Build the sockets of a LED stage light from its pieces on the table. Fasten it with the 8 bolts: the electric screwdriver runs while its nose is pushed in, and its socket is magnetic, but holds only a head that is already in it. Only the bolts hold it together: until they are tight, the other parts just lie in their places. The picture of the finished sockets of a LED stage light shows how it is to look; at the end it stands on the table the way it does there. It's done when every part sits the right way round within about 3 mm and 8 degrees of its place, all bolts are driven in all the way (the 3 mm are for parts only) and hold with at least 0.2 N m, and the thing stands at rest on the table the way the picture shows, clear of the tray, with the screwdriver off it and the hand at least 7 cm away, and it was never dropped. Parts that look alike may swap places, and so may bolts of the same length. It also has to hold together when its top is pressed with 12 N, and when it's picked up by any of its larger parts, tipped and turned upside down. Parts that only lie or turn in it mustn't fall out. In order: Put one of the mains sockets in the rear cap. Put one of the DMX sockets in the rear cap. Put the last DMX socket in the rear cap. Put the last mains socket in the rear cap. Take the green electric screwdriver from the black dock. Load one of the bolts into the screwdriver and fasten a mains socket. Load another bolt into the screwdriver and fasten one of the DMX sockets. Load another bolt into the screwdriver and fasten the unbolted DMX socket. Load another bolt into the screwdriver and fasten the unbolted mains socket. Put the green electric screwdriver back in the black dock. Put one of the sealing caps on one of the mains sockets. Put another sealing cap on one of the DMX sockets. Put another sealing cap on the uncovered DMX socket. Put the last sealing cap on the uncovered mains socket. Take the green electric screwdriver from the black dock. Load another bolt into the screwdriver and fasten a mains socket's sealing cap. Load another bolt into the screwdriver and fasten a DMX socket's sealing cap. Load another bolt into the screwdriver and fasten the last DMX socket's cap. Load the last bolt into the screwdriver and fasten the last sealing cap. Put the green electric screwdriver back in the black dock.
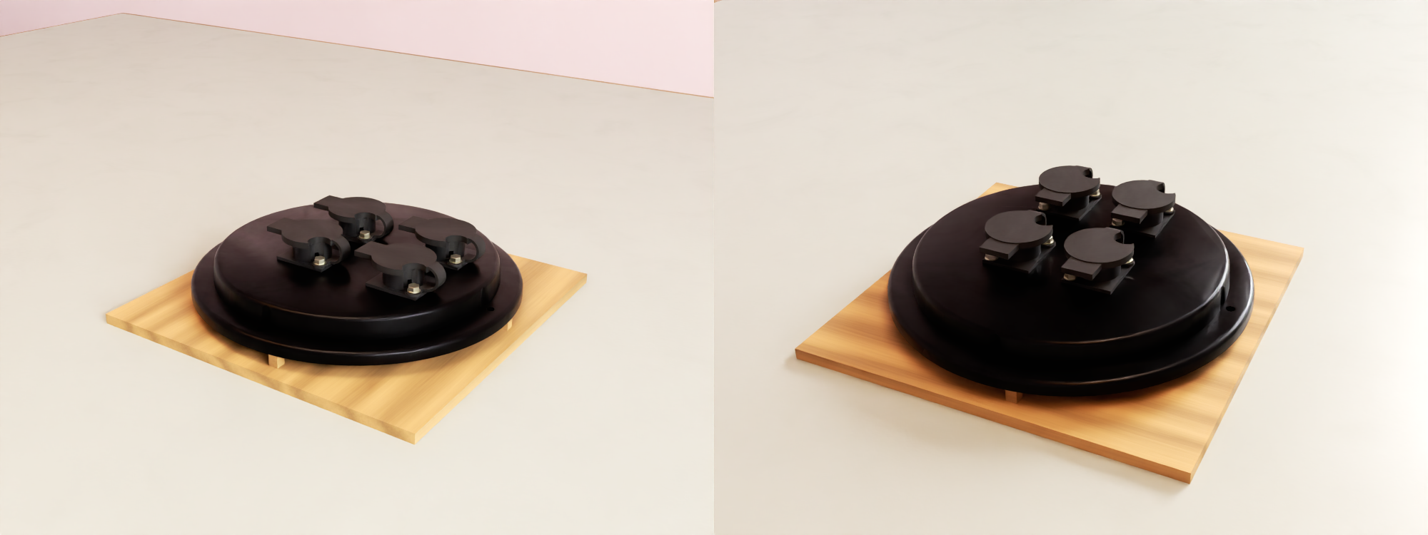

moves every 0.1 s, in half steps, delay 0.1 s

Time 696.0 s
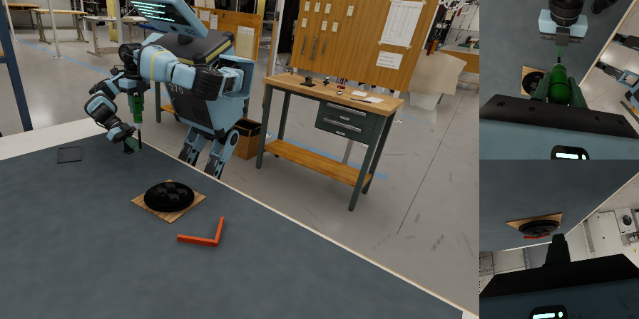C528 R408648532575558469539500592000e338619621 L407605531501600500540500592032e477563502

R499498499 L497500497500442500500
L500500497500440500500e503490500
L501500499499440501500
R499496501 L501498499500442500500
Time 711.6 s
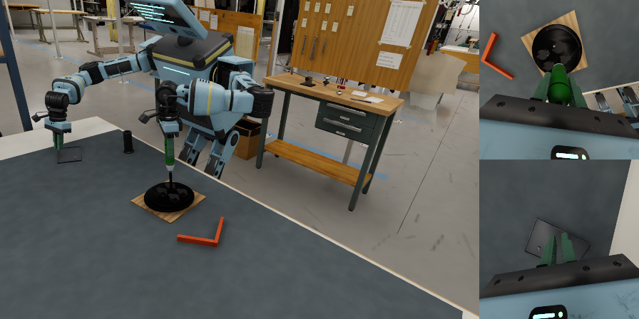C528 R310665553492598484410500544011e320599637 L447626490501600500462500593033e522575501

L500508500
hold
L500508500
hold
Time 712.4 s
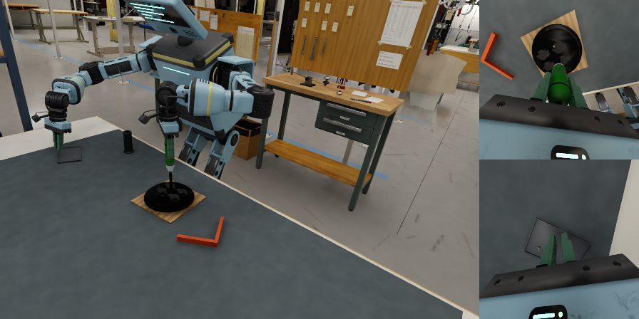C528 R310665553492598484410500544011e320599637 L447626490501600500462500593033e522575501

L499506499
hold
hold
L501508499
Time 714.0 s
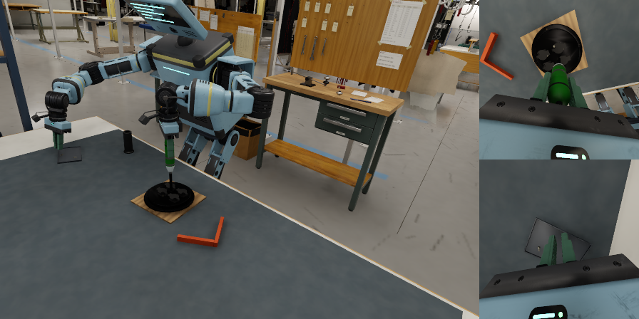C528 R310665553492598484410500544011e320599637 L447627490501600500462500593033e522575501

hold
hold
hold
hold
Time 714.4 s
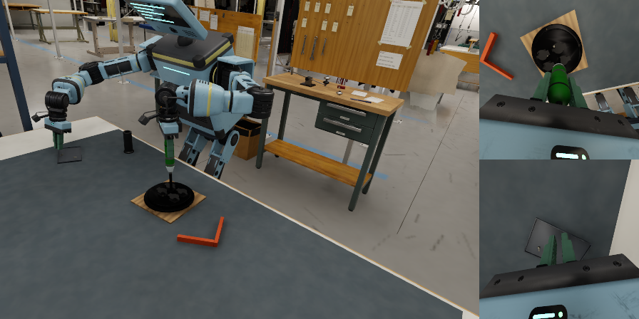C528 R310665553492598484410500544011e320599637 L447627490502600501462500593033e522575501

hold
hold
hold
hold
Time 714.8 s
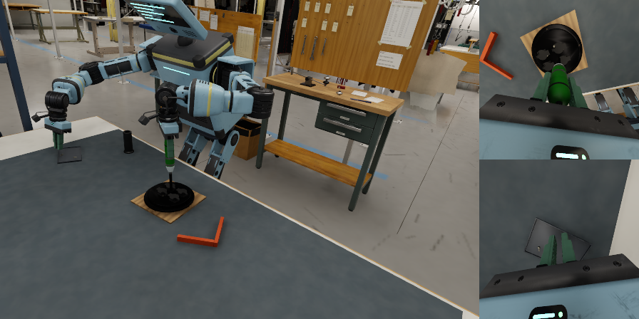C528 R310665553492598484410500544011e320599637 L447627490502600501462500593033e522575501

hold
hold
hold
hold
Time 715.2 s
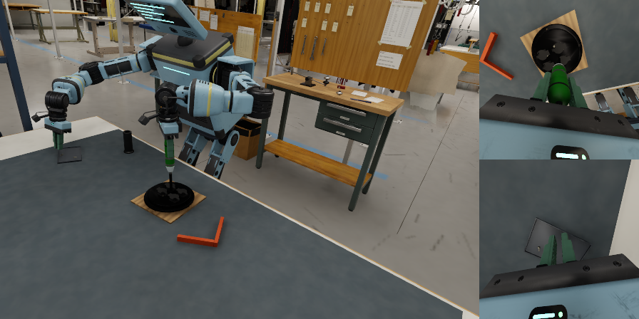C528 R310665553492598484410500544011e320599637 L447627490502600501462500593033e522575501

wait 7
L500500500
L500498500
L500504500
L500512500
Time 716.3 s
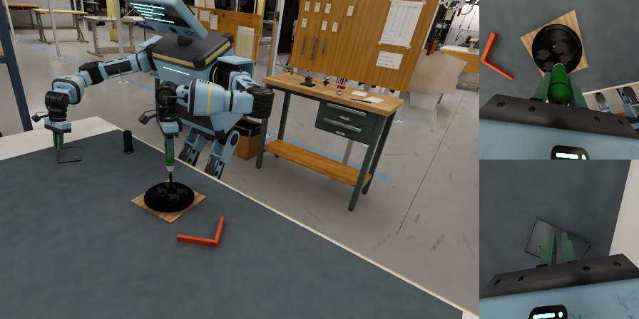C528 R310665553492598484410500544011e320599637 L447627490501600500462500593033e522575501

hold
hold
hold
hold
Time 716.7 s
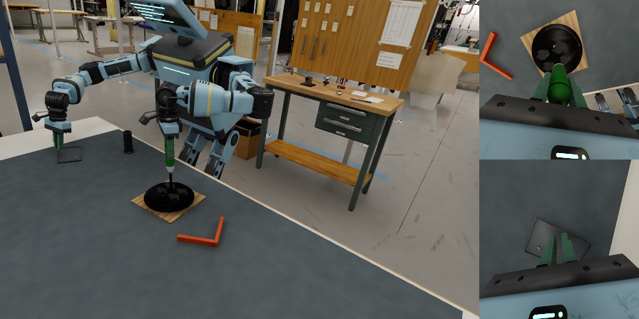C528 R310665553492598484410500544011e320599637 L447627490501600500462500593033e522576501

hold
hold
hold
L499504499500498500500
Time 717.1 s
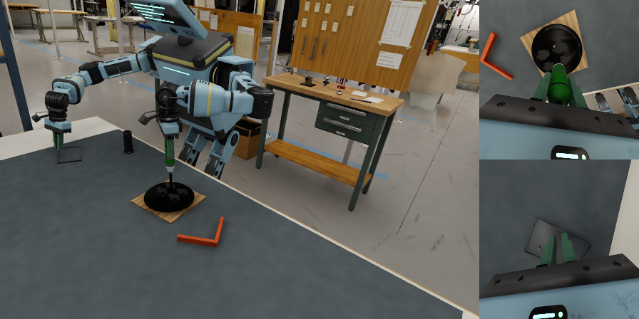C528 R310665553492598484410500544011e320599637 L447627490501600500462500593033e522576501

L499500499500494500500
L500496500500492500500
L499496499
L499494499501496501500
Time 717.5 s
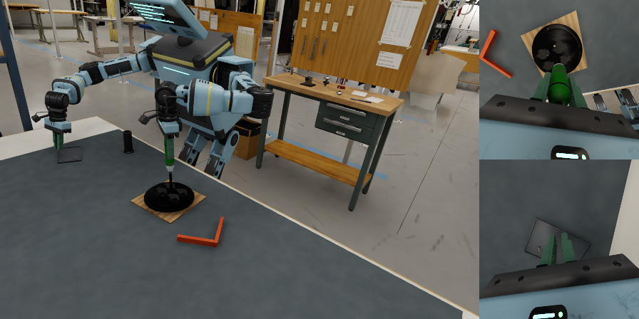C528 R310665553492598484410500544011e320599637 L447626490502600501458500591033e522575501

L500492500
L499490501499498501500
hold
hold
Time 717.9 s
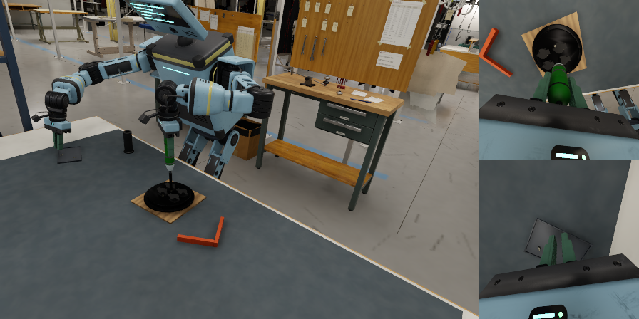C528 R310665553492598484410500544011e320599637 L447625490502600500457500590033e522575501

hold
hold
L500498500
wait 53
R501500501500494500500 L500492500
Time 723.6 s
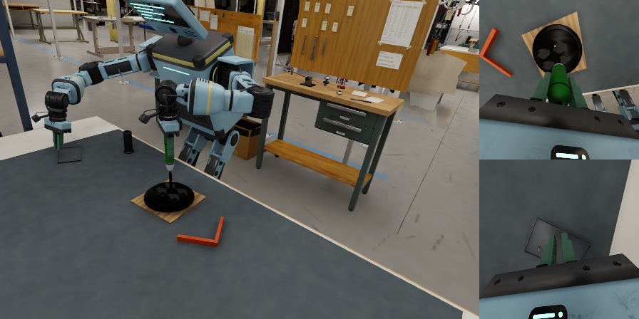C528 R310665553492598484410500544011e320599637 L447625490501600500457500590033e522575501

R503500500503486500500 L500482500
R506500500506472503500 L496472504
R511500499509458502500 L489462512
R516500501510442501500 L477456525500502500500e477476495
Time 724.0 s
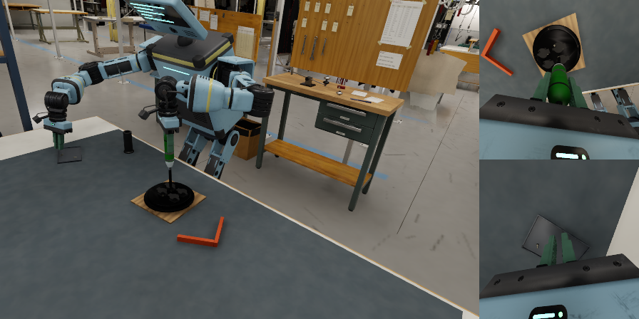C528 R312665553494599487403498524011e320598636 L446620491501600500457500590033e521573501

R517500502513428501500 L464452540
R519500503513418501500 L450458552500502500500
R519502503511414499500 L443468562
R519502503511414497500 L438476568500502500500e435480492
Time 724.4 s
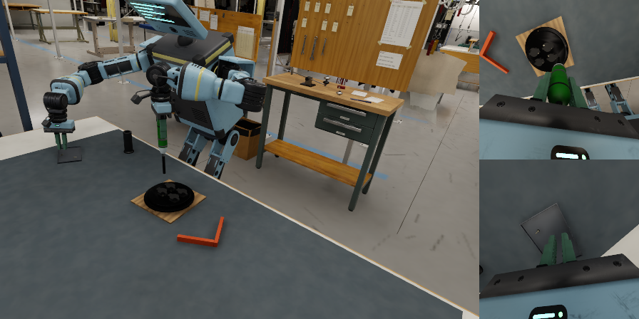C528 R316665553500600494406498465011e321597632 L436611502501600500458500591033e511569499

R519500503510412495500e505490477 L434480570500504500500
R519500503508412494500 L432480568500504500500
R518494501505412491500 L429476568
R523506505508412488500 L435488565501502501500
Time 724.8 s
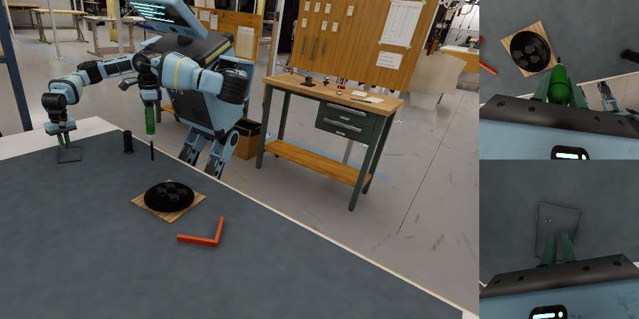C528 R320665554506600503449506414011e323596628 L421607517502600500460500592033e494564499

R518498501505414488500 L439482558500504500500
R518498501502414486500e506496478 L451486547
R520498502502414483500 L464494540
R520498502501414482500 L477500528
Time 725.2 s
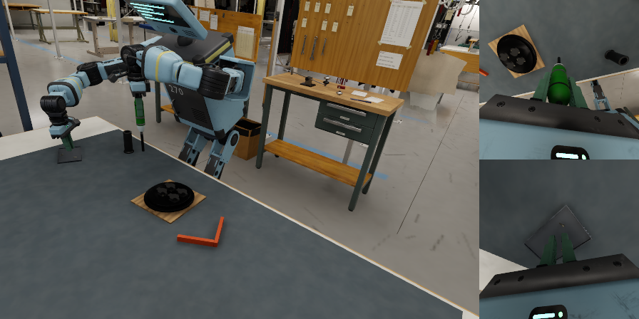C528 R324665554512598513513511401011e324596623 L410605528502600500462501592033e480562501

R520498502499416480500 L488502513500502503500
R516500504498426482500 L496504504
R513498501498440485500e508496485
R508498500498456487500
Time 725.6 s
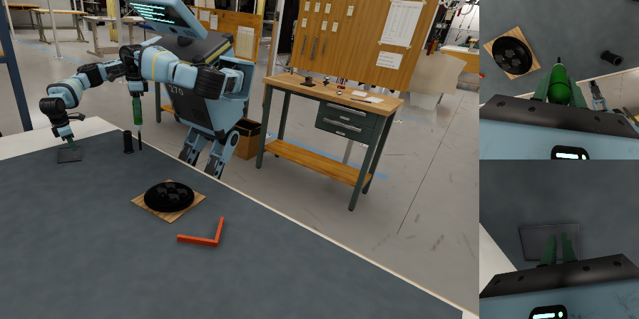C528 R328665555517597520565504424011e326596619 L408606530501600500462500593033e478562502

R506498500500470492500
R504500501500484494500 L500498500
R503500500499494499500
hold
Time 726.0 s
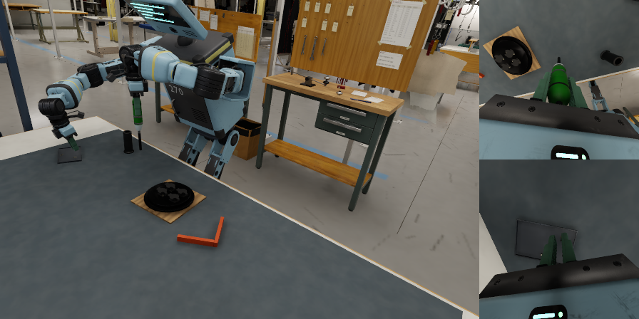C528 R328664555518596522576501435011e327596618 L408606530501600500463500593033e478562502

hold
hold
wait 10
R501508501500502500500
R501518501500504500500
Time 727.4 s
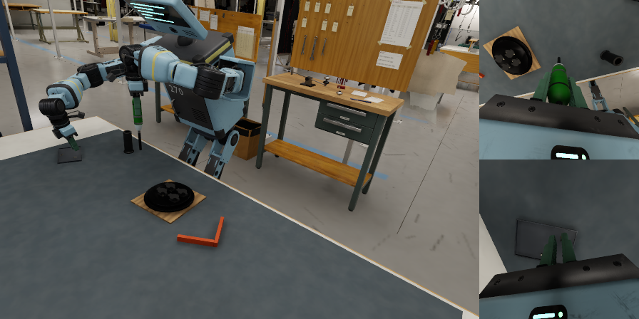C528 R329665555518596521575501434011e327597618 L408606530501600500463500593033e478562502

R500528500500506500500
R499532499500506500500
R499532501500504500500
R499526501
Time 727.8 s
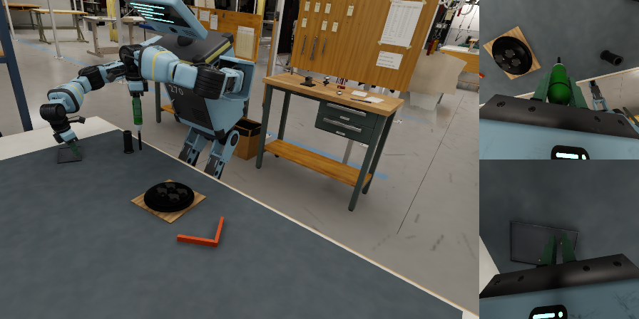C528 R329672555519596521572501431011e329600617 L408606530501600500463500593033e478562502

R500516500500502500500
R500508500
hold
R501502501
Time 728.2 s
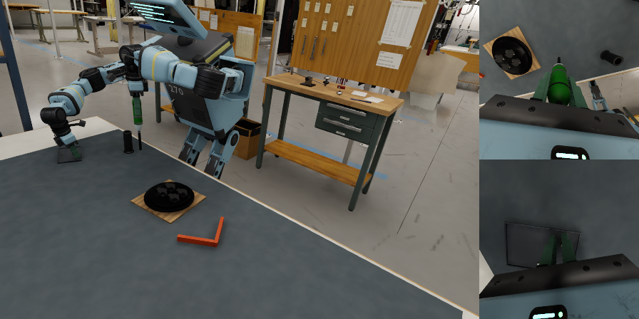C528 R328674555519596521572501430011e329601617 L408606530501600500463500593033e478562502

hold
hold
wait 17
R500502500500500500488
hold
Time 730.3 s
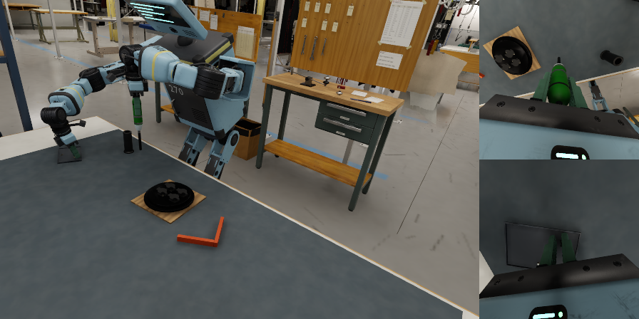C528 R328674555519596520572500430010e329601617 L408606530501600500463500593033e478562502

hold
hold
R500498500
R500492500
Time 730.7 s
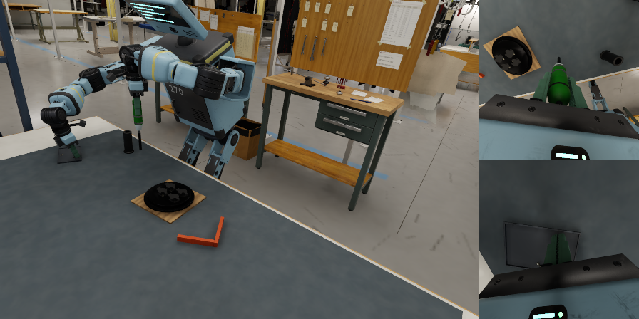C528 R329674555519596520572500430001e329601617 L408606530501600500463500593033e478562502

R501482499500502500500
R504476498500510500500
R511474497503522500500
R522474493504538498500e492486506
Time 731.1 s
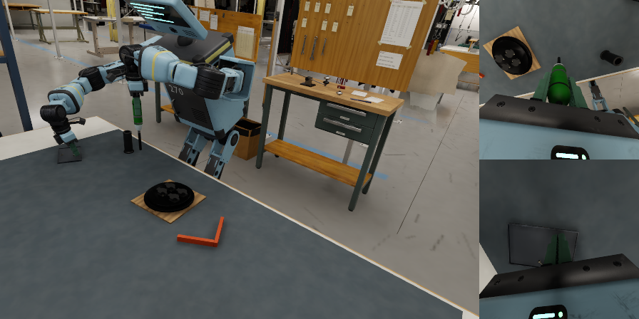C528 R329670554520596520568501426001e328600618 L408606530501600500463500593033e478562502

R535476489506554500500
R546482488508570497500
R553488486513582495500
R555492485514586494500
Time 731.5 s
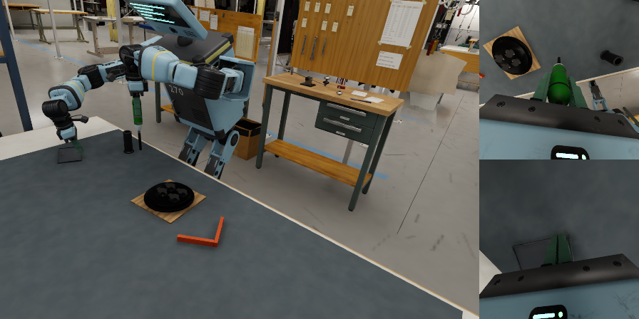C528 R338666552529595513528505404001e327600621 L408606530501600500463500593033e478562502

R555492485518586492500e496508513
R556494486521586489500
R556492486523586486500
R555490485526586483500e499508510
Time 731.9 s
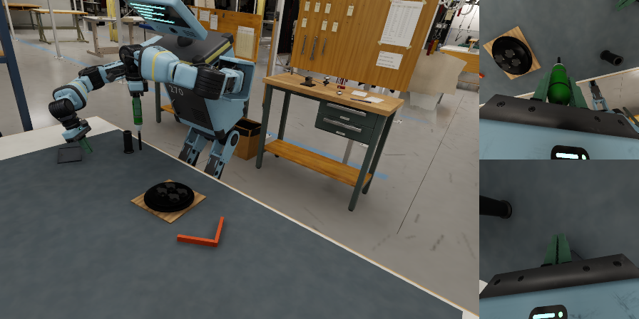C528 R350664549541591503465519408001e326602623 L408606530501600500463500593033e478562502

R553488483529584483500
R553490483532582480500
R555490485534580477500
R553488483536580476500e500506506
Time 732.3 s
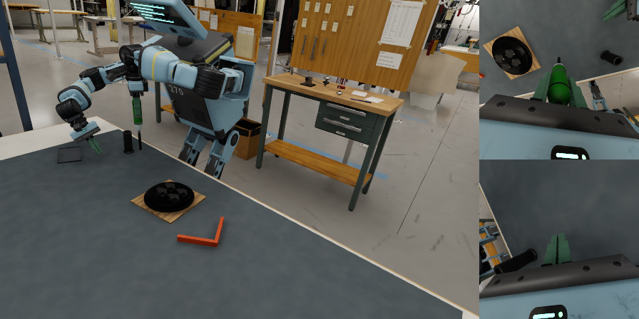C528 R362662545552585494423544454001e326605625 L408606530501600500463500593033e478562502

R554486482538578473500
R554488482540574471500
R556490483544572470500
R552488485545570468500e503508500
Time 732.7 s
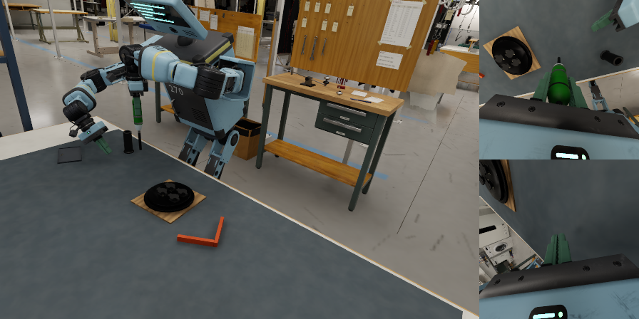C528 R374659541562577484425564517001e327607625 L408606530501600500463500593033e478562502

R550488486548568465500
R552490485549566464500
R554492482552564464500
R554490482554562462500e507508493
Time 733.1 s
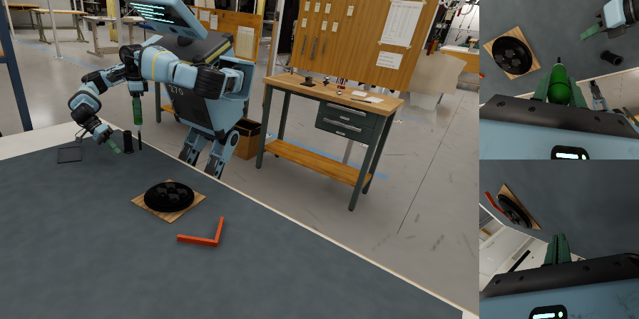C528 R386657537571566476466562571001e329609624 L408606530501600500463500593033e478562502

R555490485553558459500
R552488485555554458500
R549488485552548461500e508504488
R546486485544538467500
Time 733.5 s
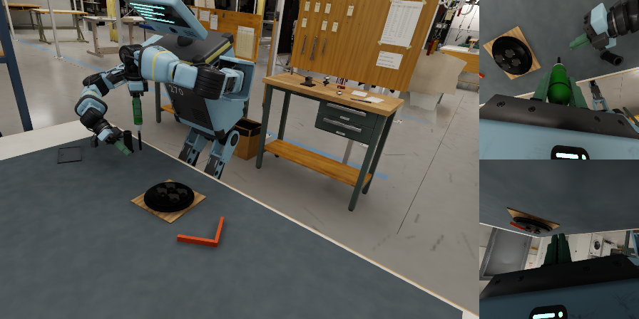C528 R398654534578555470517528594001e330611622 L408606530501600500463500593033e478562502

R545488487536528473500
R538494488523518481500
R528496490512510490500
R517498494
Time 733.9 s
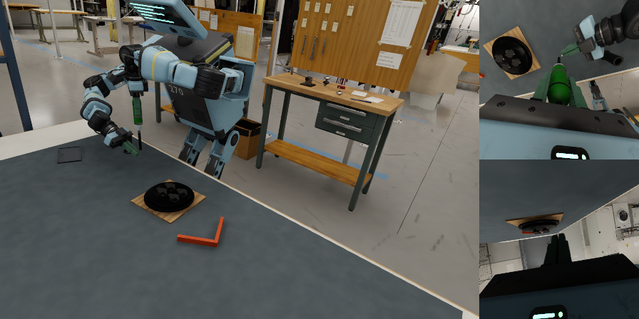C528 R407652531581548466538501593001e333612619 L408606530501600500463500593033e478562502

R508496497500502500500
hold
R500500500500500500500
hold
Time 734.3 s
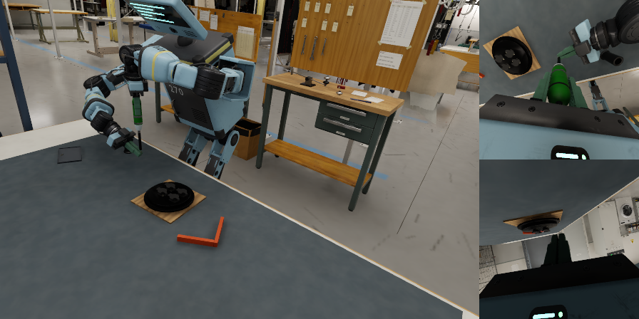C528 R408652530581547466539500592001e333611618 L408606530501600500463500593033e478562502

hold
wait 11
R500498500
R500496500
R500494500
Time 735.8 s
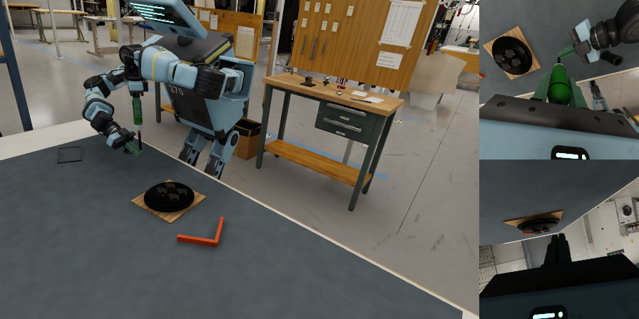C528 R408652530581547466539500592001e333611618 L408606530501600500463500593033e478562502

R499494501
R499494501
R499494501
R500494500
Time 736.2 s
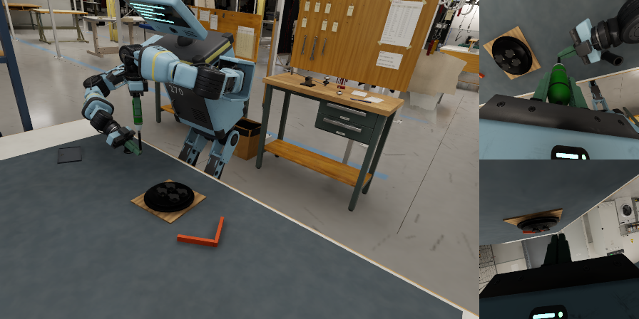C528 R408650530581547466539500592001e332610619 L408606530501600500463500593033e478562502

R500494500
R500494503
R499492501
R500492500
